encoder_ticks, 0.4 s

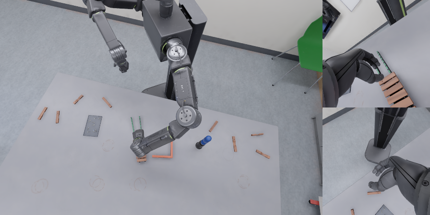R joints 115 -1 -111 108 -65 78 120, 351 18 290, 52 -43 -74, -77 14 -63, 25, tips 13 21 104, 20 58 105, 6 58 105, -8 34 55, -18 33 50. L joints 77 80 -109 83 130 -70 -118, 361 437 117, 0 1 -100, 24 97 1, 22, tips 13 -22 105, 20 -56 105, 5 -57 106, -8 -33 56, -17 -33 50. Torso joints 781. Base. Camera 390 686 1137, -19 -35 -92, -92 38 5
3359,2032,780,3273,1305,2932,3411,25,13,21,104,20,58,105,6,58,105,-8,34,55,-18,33,50,2920,2958,805,2993,3523,1249,702,22,13,-22,105,20,-56,105,5,-57,106,-8,-33,56,-17,-33,50,781,0,0,2048

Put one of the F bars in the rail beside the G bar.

3359,2032,779,3272,1305,2932,3411,24,13,21,105,20,58,105,6,58,105,-8,33,55,-17,33,49,2923,3153,830,3129,3526,1316,837,22,13,-22,105,20,-56,105,5,-57,106,-8,-33,55,-17,-33,50,781,0,0,2048
